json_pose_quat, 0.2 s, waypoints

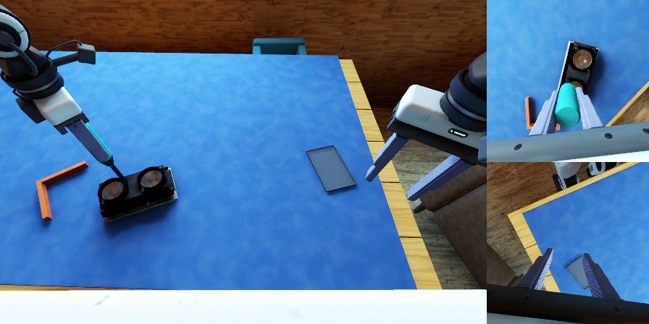R 339 -261 246, 0 0 -100, 53 85 0, 60. L 456 322 190, 0 0 -100, -73 -69 0, 33. Base. Head 0 56. Camera 140 -1 603, 56 0 -83, 0 -100 0
{"right": {"position": [0.339, -0.261, 0.246], "rotation": [0.002, -0.274, -0.962, 0.001], "gripper": 0.060}, "left": {"position": [0.456, 0.322, 0.190], "rotation": [0.001, 0.918, -0.396, 0.002], "gripper": 0.033}, "base": [0.000, 0.000, 0.000], "head": [-0.002, 0.977]}

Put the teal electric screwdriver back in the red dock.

{"right": {"position": [0.340, -0.260, 0.246]}, "left": {"position": [0.454, 0.323, 0.185], "rotation": [0.003, 0.918, -0.396, -0.004], "gripper": 0.000}}
